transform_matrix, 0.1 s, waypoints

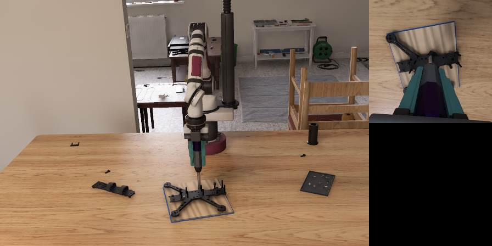R 397 -12 135, -1 0 -100, 0 100 0, 28. Camera 1703 94 830, -92 -10 -38, -9 99 -6
matrix: -1.000 0.003 -0.009 0.397 0.003 1.000 0.002 -0.012 0.009 0.002 -1.000 0.135; gripper: 0.028

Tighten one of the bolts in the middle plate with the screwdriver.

matrix: -1.000 -0.007 -0.009 0.396 -0.007 1.000 -0.002 -0.012 0.009 -0.001 -1.000 0.134; gripper: 0.000
